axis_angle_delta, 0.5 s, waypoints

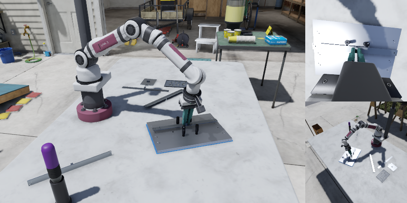R 454 -80 807, -12 25 -96, 91 41 -1, 7. Camera 501 -946 1355, -19 87 -46, 98 20 -3

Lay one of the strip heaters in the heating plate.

position: 0.0 0.2 -1.1; rotation: -0.29 -0.94 -0.16 0.1; gripper: 0.0
